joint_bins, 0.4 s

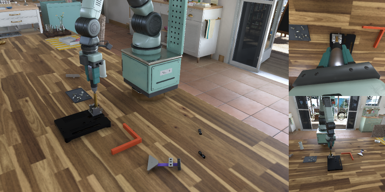R joints -7 25 7 131 -7 24 6, 343 49 193, 0 0 -100, -23 97 0, 34. Camera 705 935 613, -51 -71 -47, -81 58 1

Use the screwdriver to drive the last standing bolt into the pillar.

127 132 127 128 127 124 129 0
